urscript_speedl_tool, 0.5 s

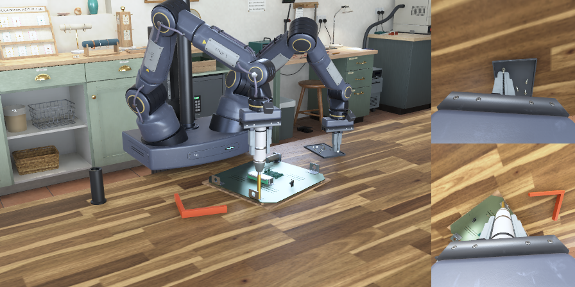R 118 442 1301, 0 100 0, -97 0 -25, 35. L 452 591 1743, 0 100 0, -98 0 -21, 2. Base. Camera 614, -1 31 95, 100 2 0

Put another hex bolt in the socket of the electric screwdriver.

speedl(in_tool([0.000, 0.000, 0.000, 0.00, 0.00, 0.00]), a=5) # right
rq_move(255) # right
speedl(in_tool([0.064, 0.062, -0.088, -0.11, 0.48, 0.15]), a=5) # left
rq_move(255) # left
set_base([0.000, 0.000, 0.000])
